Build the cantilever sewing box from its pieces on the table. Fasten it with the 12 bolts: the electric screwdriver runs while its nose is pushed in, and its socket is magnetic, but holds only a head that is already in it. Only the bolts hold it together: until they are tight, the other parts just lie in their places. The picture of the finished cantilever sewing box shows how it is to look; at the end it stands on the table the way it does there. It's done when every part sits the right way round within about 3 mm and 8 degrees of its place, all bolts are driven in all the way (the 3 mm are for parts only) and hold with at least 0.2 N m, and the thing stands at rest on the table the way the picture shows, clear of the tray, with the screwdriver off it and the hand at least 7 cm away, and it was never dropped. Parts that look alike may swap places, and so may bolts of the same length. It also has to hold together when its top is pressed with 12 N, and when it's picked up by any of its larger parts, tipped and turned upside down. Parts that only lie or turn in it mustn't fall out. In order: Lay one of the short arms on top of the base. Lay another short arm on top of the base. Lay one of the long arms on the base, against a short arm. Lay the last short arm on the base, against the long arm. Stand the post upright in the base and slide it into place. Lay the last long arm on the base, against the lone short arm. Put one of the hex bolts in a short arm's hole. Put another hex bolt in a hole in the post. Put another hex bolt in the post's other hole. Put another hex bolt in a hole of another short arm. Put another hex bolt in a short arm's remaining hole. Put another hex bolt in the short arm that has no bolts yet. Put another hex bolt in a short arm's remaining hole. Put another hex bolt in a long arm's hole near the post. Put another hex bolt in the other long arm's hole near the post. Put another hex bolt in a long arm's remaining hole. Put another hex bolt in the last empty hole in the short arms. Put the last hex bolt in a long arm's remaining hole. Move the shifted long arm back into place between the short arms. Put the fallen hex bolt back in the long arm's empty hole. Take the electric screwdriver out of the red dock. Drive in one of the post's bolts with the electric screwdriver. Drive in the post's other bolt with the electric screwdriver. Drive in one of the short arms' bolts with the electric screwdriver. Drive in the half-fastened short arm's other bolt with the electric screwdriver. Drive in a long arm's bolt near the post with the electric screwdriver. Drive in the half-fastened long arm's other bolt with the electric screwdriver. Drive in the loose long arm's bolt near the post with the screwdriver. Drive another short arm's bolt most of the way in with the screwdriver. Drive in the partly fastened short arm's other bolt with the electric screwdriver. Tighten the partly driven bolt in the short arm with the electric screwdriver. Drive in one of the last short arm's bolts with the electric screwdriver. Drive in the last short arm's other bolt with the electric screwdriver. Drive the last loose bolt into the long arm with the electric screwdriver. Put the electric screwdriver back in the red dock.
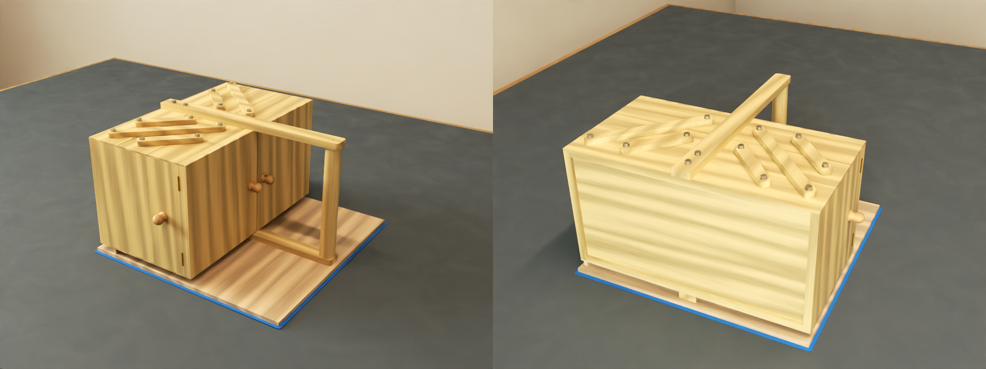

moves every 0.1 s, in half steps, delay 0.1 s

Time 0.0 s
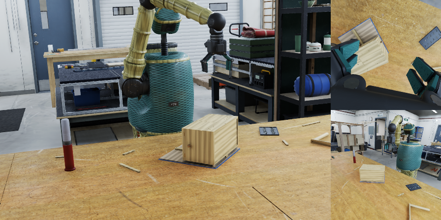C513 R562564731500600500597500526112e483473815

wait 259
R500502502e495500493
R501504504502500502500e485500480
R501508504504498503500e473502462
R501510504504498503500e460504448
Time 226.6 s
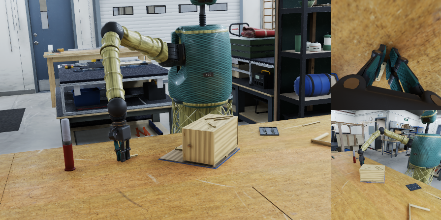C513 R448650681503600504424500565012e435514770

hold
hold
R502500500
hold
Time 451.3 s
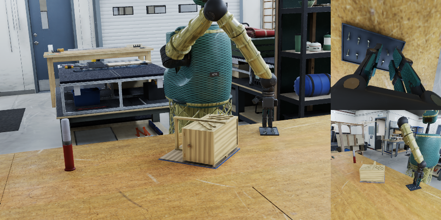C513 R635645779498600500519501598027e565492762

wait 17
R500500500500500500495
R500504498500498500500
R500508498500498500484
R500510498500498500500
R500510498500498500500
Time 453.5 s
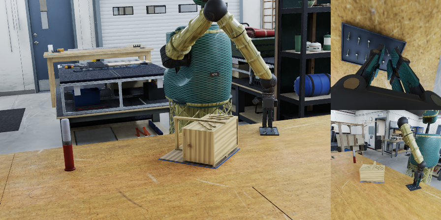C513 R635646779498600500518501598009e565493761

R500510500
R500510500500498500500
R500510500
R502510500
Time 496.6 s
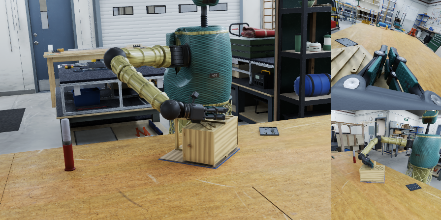C513 R558604677596516521521503402006e438546754

hold
hold
hold
Re517466492
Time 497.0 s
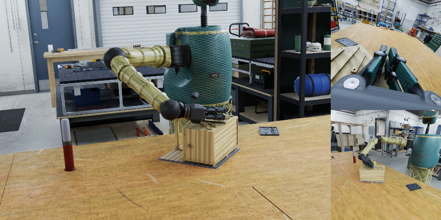C513 R558604677596516521521503402006e438546754

hold
hold
hold
R500500500
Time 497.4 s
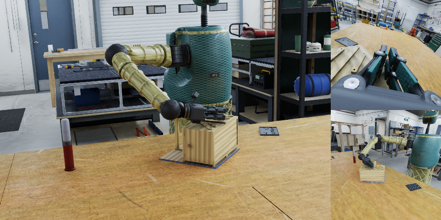C513 R558604677596516521521503402006e440542753

R500504500
R502506500
R502506502
R502504500
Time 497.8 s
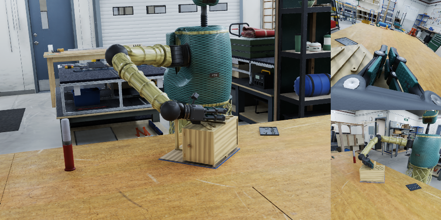C513 R558605677596516521521503402006e440543753

R502504500
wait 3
R502504502
R502502502
hold
R500502502
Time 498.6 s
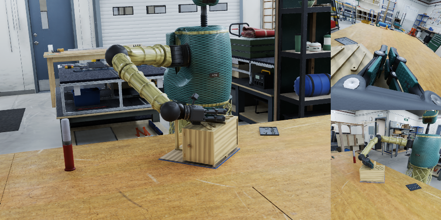C513 R558605677597516521521503402006e440543753

hold
hold
R500502500
hold
R502502500
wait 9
Re544432486
hold
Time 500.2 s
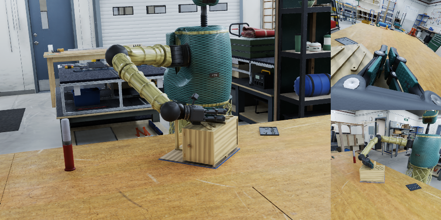C513 R558605677596516521521503402006e440543753

hold
hold
hold
hold
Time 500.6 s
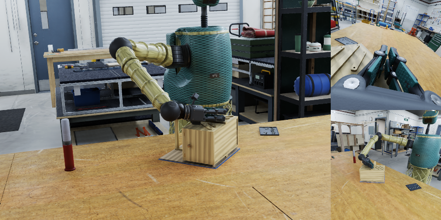C513 R558605677596516521521503402006e446534751

hold
hold
hold
hold
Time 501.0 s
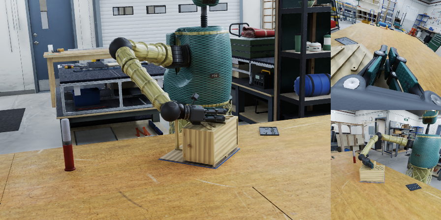C513 R558605677597516521521503402006e446534751

hold
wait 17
R502502502500500500514
R502502502500500500507
hold
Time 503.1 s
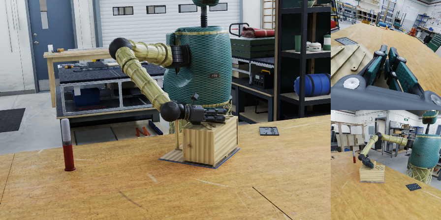C513 R558606677597516521521503402011e445535751

hold
hold
hold
hold
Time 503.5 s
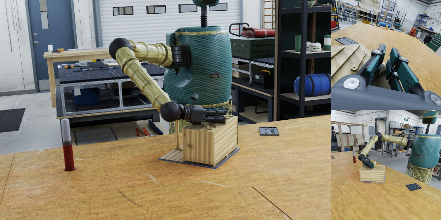C513 R558606677597516521521503402013e445535751

R502494500
R502490500
R505484505496500501500
R507480509492498503500
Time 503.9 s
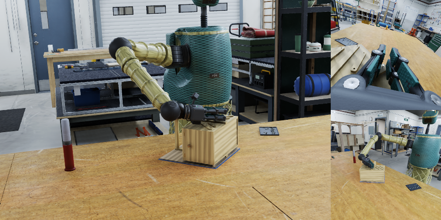C513 R559605677596516521521503402013e445534751

R512476518485496504500
R517478524481496506500
R523480527475494507500
R526486532470492510500
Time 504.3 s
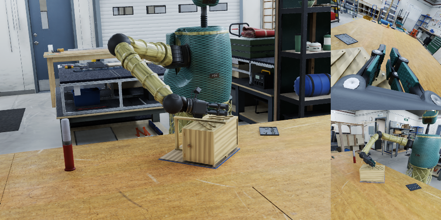C513 R561600681595521521523492403013e444530753

R528490536468492510500
R525494538466492510500
R523496537466490510500
R526494536468488512500
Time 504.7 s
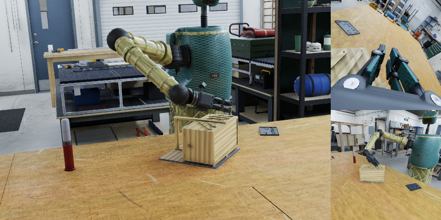C513 R567598688592533520530471409013e443523756

R528494536468486512500
R528492536468486512500
R527494538468486512500
R527496538468484510504
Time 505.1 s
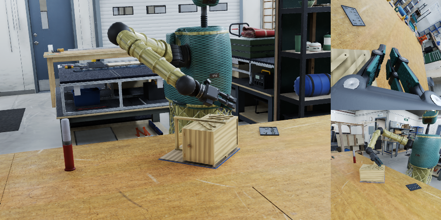C513 R572597696587545519542453422013e444516757

R525498538468484510500
R525500538470484512500
R525500540470482512500
R525502540470480512500
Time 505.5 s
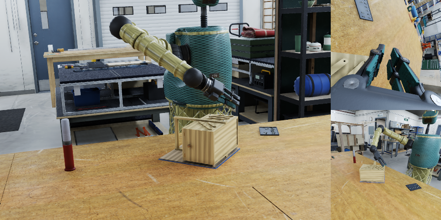C513 R578597704581556518554441440017e447508759

R526504536472480512500
R528506536474480511500
R528512536474478511500e533470498
R526518536472478512504
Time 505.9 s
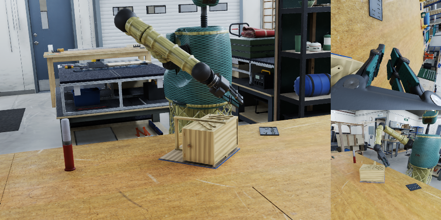C513 R583598712573566517566436462017e454500760

R526522536474478513500
R528526536474478513500
R527532538476476513500
R528530536476474513500
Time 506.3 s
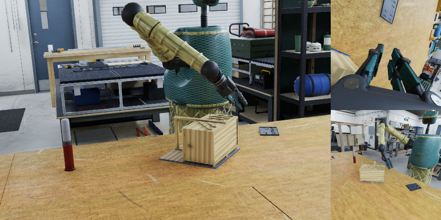C513 R589604719564575515576437487021e463493759

R528528536476474511500
R528528536478474511506
R526528536480474514500
R525530538480474514500
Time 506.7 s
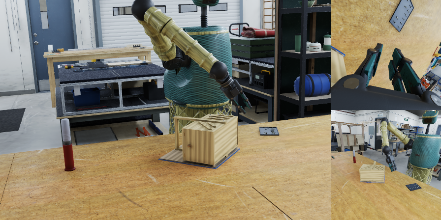C513 R595610727555582513582444512028e476487758

R527530538480474514500
R527530538480472514500
R526528536482472514500
R524528535482472514500
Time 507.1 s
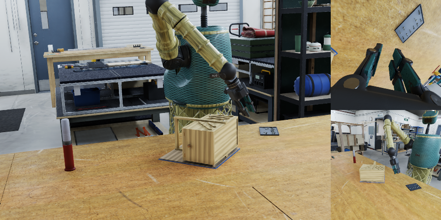C513 R600617735544589511582455537027e493480758

R526528536484470514500
R529530538484470514500
R529532538486470514500
R527530538486470514500e593488514
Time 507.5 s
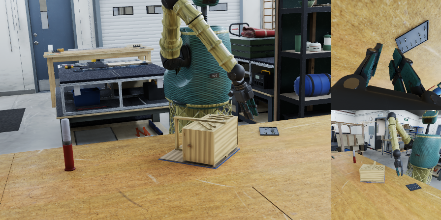C513 R606623742533594508575469559027e513475761

R527528538488470515500
R527528538488470515500
R527528538490468515500
R527526538490468515500
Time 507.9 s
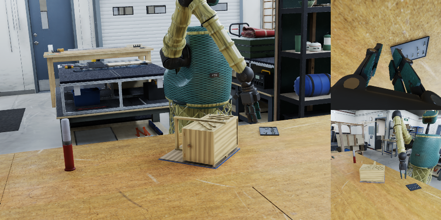C513 R612630751521598506562483577027e533473764

R528528536492468515500
R528530534492470515500
R528532534492470515500
R528532534494470515500
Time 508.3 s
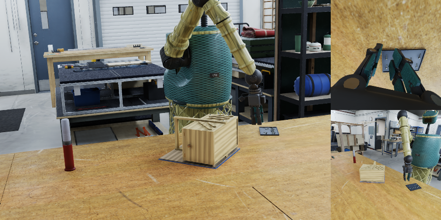C513 R617636758509600503544494590027e551474769

R522532529496474514500
R515530522497480510500
R508524513497488506500
R505518509499492504500
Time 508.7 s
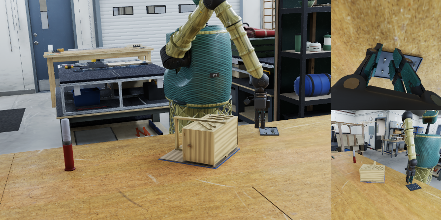C513 R622643764499600501527500596027e566478774

R501512504
R500508500
R500504500
hold
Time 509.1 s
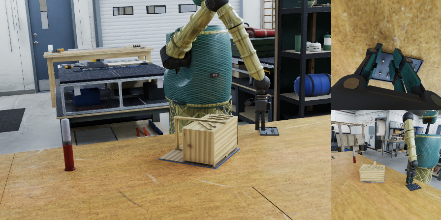C513 R622645764498600501525500597027e569481774

hold
hold
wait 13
R500500500500500500495
R500502500
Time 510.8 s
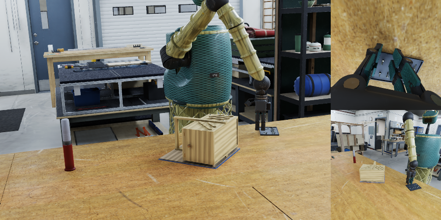C513 R622645764498600501525500597027e569481774

R498504500500500500483
R498506500
R498508500
R498510500498498500500
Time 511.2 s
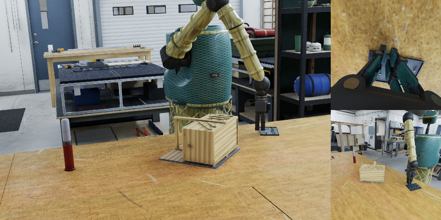C513 R622646764498600501525500597010e569481774

R500510500
R500510500
R500512500
R500510500
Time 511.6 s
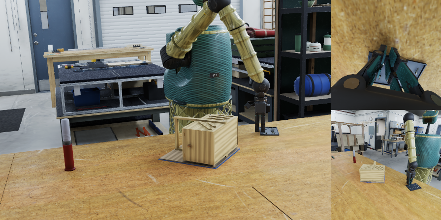C513 R622649764498600500524501597010e571482774

R500508500
R500506502
R500504502
R500500500
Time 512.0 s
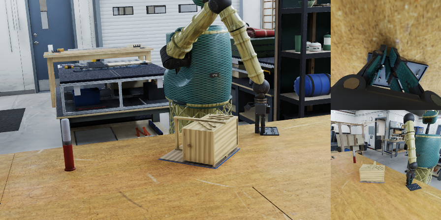C513 R622650764498600500524501597010e572483774

hold
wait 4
R500500500500500500495
R500500500500500500495
R500500500500500500495
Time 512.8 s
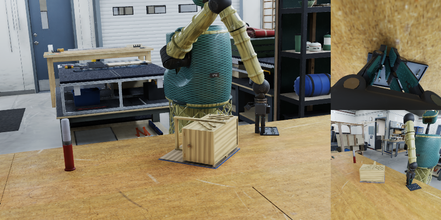C513 R622650764498600500524500597006e572483774

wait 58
R500494500
R500488500500502500500
R498478498502504498500
R495472493503508496500
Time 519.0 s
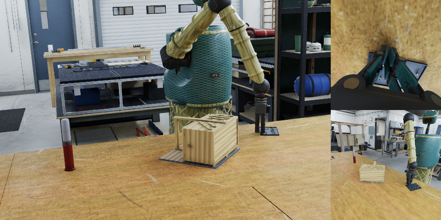C513 R622649764498600500525500597006e572483774

R488466484501514492500
R483464480503520490500
R477464475506524489500
R474466470506528487500
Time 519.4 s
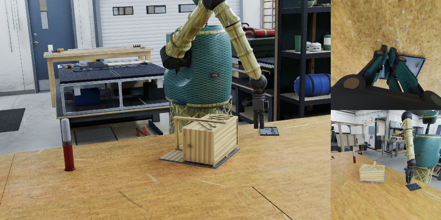C513 R619642761503600502534497594006e563478772

R474468466506530485500
R474470466508532485500
R474470466508532485500
R474470466510530485500
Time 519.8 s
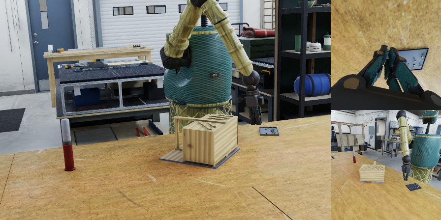C513 R614635754515599504553488584006e546474767

R474468468510530485500
R470468468512532485500
R470468466512530485500
R470470464512530485500
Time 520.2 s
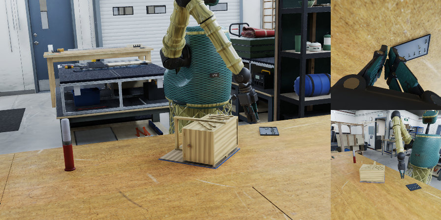C513 R608628747527596507569476568006e527474763

R472470466514530486500
R472468466516528486500
R472468466516528486500
R470470464516528488500
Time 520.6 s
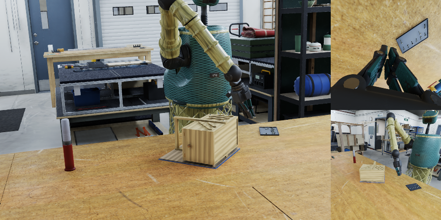C513 R602622740539592509579462549006e506477759

R472468466518528488500
R472466468520528486500e404532495
R472468470520528486500
R472470470520526486500
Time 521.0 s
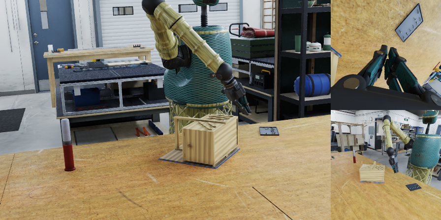C513 R596615733549586512582449525006e486482758

R474470468520526488500
R474470466522526489500
R474472466522524487500
R472474466524524487500
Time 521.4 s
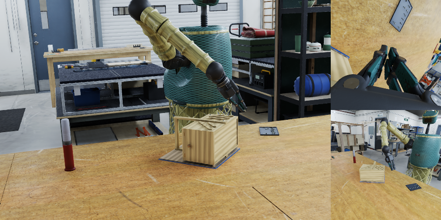C513 R589608726559579514580440501006e470488759

R472472466524524489500
R474470466524522489500
R476472465526522487500e445540505
R474480464526522487500
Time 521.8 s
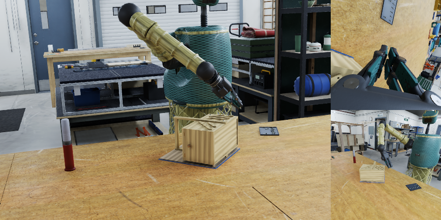C513 R583602718568571515573435476006e457495760

R472488464526520487500
R472492468528520490500
R472496468528520490500
R472498468528518490500
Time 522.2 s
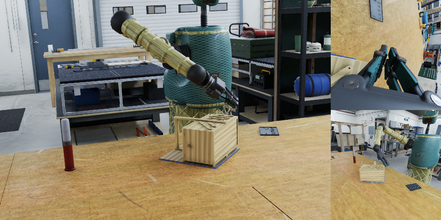C513 R577599711577562517561437453006e448503761

R470496466530518488500
R472492466530518488500
R472494468530516490500
R472494468530514490500
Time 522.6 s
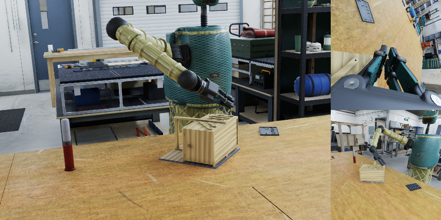C513 R571598703584551519549445432006e442510761

R472498466532514490500
R474498466532514488500
R476498467532514488500
R476496469532512490500e491532495
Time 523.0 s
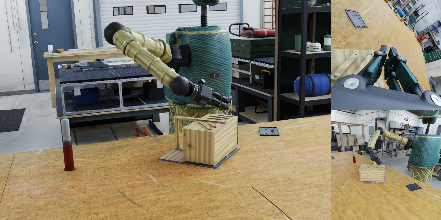C513 R565597696589540520537460416006e439516760

R474494466532510490500
R472494466532510490500
R474496466532510490500
R476498469530508490500
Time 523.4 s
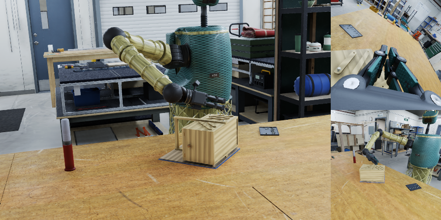C513 R559596689594528521528479406006e438522759

R481502475525506491500
R485506480521504495500
R490508487515504496500
R495508491508502497500
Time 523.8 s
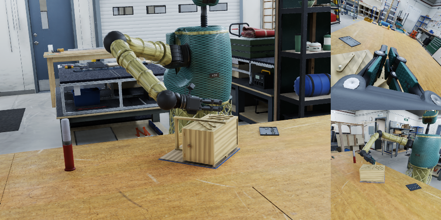C513 R554596683596519521522496403006e439527757

R499506496
R500504498502500500500
hold
hold
